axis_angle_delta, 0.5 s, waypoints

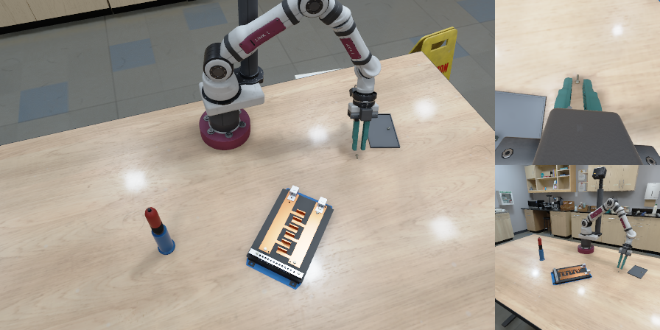R 224 377 41, 44 -11 -89, -26 -97 0, 15. Camera 839 -153 972, -57 15 -81, 29 96 -2

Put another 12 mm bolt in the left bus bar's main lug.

position: 0.4 -0.1 -2.5; rotation: 0.77 -0.06 0.63 0.1
